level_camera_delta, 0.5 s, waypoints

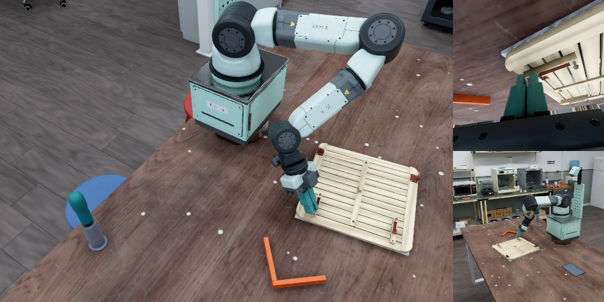R 230 858 589, 38 84 -39, 70 2 71, 6. Camera 903, 0 73 68, 100 0 0

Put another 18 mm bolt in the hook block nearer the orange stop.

R500507500500500500498
